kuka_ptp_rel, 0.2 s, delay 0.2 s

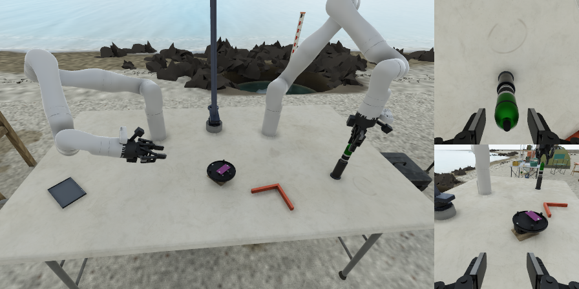R joints -58 65 -56 101 -9 68 120, 405 -261 171, -26 88 -40, 96 29 0, 50. L joints -48 26 -25 97 12 59 139, 440 549 201, 1 0 -100, 87 -50 1, 52. Camera 1085 -98 741, -78 9 -62, 9 100 2

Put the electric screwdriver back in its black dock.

L: PTP_REL {A1 -0.27, A2 -1.29, A3 -0.32, A4 -2.54, A5 -0.74, A6 3.70, A7 0.67}
L: GRIP(51.6)
